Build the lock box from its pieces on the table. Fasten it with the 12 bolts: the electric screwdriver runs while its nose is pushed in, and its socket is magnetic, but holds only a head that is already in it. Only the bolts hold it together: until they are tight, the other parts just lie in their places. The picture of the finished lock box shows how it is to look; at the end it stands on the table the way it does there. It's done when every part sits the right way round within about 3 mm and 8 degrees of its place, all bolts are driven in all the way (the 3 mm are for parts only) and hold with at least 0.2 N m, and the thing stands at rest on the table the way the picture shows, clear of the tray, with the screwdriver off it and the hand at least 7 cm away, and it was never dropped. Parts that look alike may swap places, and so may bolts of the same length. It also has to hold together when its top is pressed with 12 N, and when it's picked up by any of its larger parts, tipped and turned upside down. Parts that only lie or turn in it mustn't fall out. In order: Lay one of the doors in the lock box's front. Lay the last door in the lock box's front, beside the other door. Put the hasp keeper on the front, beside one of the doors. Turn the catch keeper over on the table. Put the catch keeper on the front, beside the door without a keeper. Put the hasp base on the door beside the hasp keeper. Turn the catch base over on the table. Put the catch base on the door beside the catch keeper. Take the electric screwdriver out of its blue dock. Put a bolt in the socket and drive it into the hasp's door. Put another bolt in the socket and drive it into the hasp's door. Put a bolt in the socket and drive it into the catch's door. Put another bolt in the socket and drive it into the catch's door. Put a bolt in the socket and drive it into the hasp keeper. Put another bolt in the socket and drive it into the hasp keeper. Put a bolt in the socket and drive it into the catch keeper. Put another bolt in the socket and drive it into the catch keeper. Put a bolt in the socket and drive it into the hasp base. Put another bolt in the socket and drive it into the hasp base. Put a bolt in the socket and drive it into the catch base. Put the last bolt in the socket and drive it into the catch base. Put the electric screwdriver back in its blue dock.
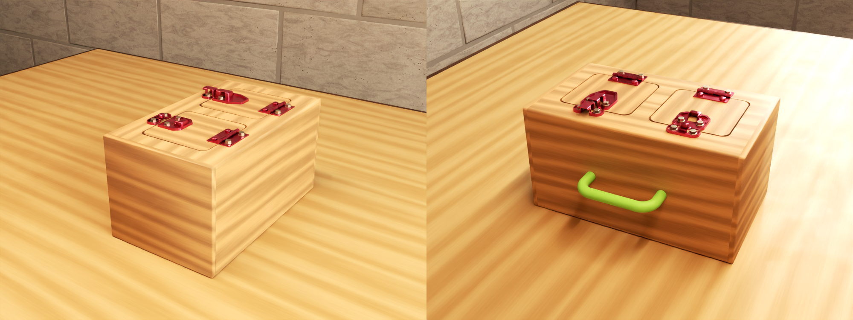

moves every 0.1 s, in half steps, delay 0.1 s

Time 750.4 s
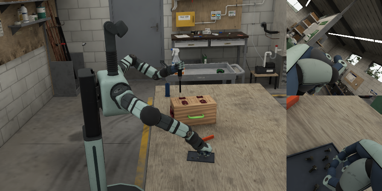C520 R571713594491593536597500524000t515534590i516545591m505538553r492536547e500628541 L557617719512469406405525480000t533447586i517470566m505473562r492475557e469619777

R542452562551506513500t502506497 L523460450
R547450571557506513500 L530460439r501488485
R548450573559508512500 L535462435
R547450571559508512500 L537464435
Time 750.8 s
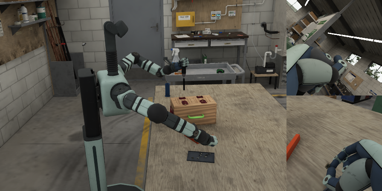C520 R582702610486568572598500519000t516534590i516545591m505538553r492536547e510629548 L564609706511469406405525481000t533447586i517470566m505473562r492475557e478613771

R545450571560508509500 L535462434
R544450576560510509500 L535462434
R537450580562510509500 L535462435
R524448585561508507500 L535460435
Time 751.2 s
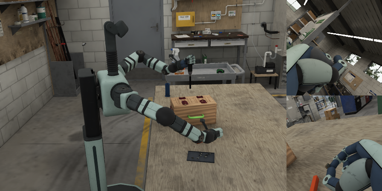C520 R591691625487536593599500514000t516534590i516545591m505538553r492536547e517636554 L572602693511469406405525481000t533447586i517470566m505473562r492475557e485610765

R508450586559508506500t501506497e518564542 L535460434
R494450590554510505500 L532462432r502488485e543490452
R484448592546510504500 L531462430
R479446596533508504500 L533462434
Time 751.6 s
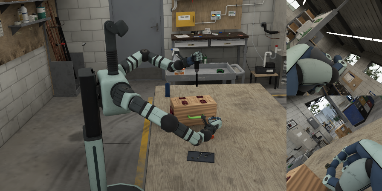C520 R593680643492495600600500508000t516534590i516545591m505538553r492536547e521648562 L580594678511469406405525481000t533447586i517470565m505473562r493475557e494606755

R477444596522508501500 L532460437
R476442592510508499500 L528468444
R476446586504508499500 L521474457
R482452578500508500500 L512482473
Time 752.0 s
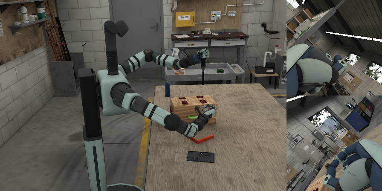C520 R589667665499481598600500501000t516534590i516545591m505538553r492536547e526649571 L587587664511469406405525481000t533447586i517470565m505473562r493475557e502604741

R487462561 L504488486
R489472544498504501500e511500520
R491484524 L498496501m500489483
R493492511
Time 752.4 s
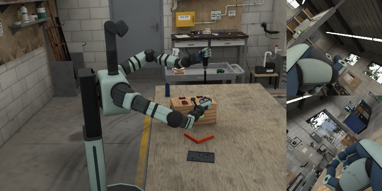C520 R587661675502481598600501498000t516534590i516545591m505538553r492536547e529648574 L589586662511469406405525480000t533447586i517470565m505473562r493475557e503604739

L496498499
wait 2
R498498501
hold
Lr501488485
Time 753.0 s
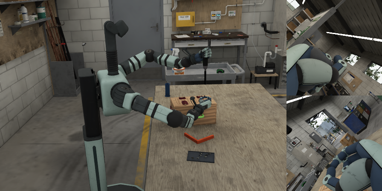C520 R587661675502481598600501498000t516534590i516545591m505538553r492536547e529648574 L589586662511469406405525480000t533447586i517470565m504473562r493475557e503604739

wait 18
Li500494477
hold
hold
hold
hold
L496502501
R496498501498498501500 L494510502502502499500
R497498499496494499500 L495524504502506499500
R497498499494492500500 L496538506502508499500
